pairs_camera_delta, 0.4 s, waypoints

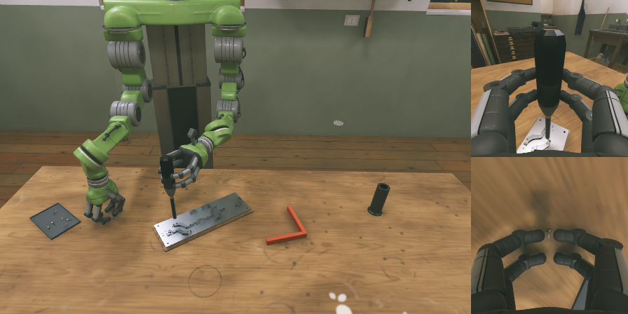R -431 202 995, -5 82 56, -51 46 -73, 10, tips 19 -13 130, 18 13 131, -18 13 130, -18 -13 131. L -189 58 835, -52 56 -65, -85 -29 44, 27, tips 18 21 146, 18 -22 146, -18 -22 146, -18 21 146. Base. Camera 717, 1 -84 -55

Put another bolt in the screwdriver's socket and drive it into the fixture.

R: position x=+1 y=+2 z=+1 grip=+1 thumb thumb_x=-1 thumb_y=+0 thumb_z=+2 index index_x=+0 index_y=+1 index_z=+1 middle middle_x=+0 middle_y=+0 middle_z=+0 ring ring_x=+0 ring_y=+0 ring_z=+0 | L: position x=+1 y=-2 z=-1 rotation rx=-0.1 ry=-0.1 rz=+0.0 grip=-14 thumb thumb_x=+0 thumb_y=-31 thumb_z=-16 index index_x=+0 index_y=+43 index_z=-24 middle middle_x=+0 middle_y=+41 middle_z=-22 ring ring_x=+1 ring_y=-42 ring_z=-25
